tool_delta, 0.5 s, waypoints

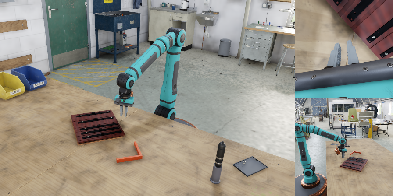R -110 791 1422, -4 100 2, -99 -5 16, 16. Base. Camera 858, 2 43 90, 100 -5 0

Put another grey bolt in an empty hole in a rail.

R533364493500503423500
